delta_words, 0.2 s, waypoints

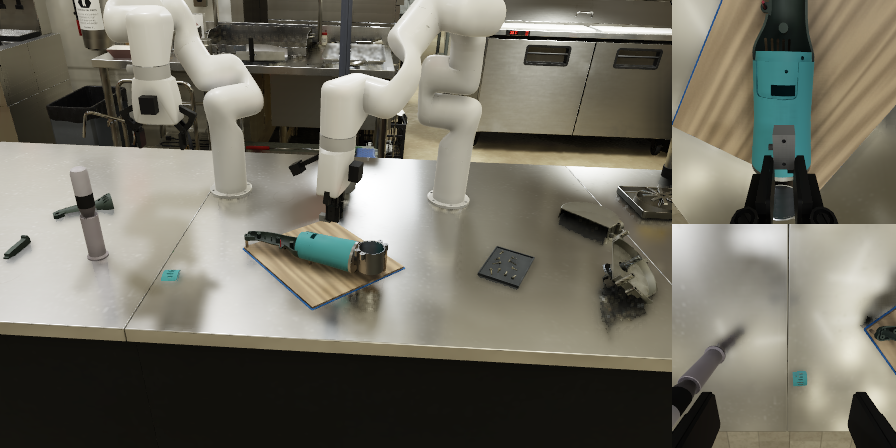R -390 413 1125, 0 100 0, 100 0 -5, 89. L 10 522 1018, -2 100 1, 36 0 93, 14. Camera 674, 1 48 88, 100 -3 0

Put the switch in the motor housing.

R right 0 L left 46 down 9 away 21 cw 1 close 14
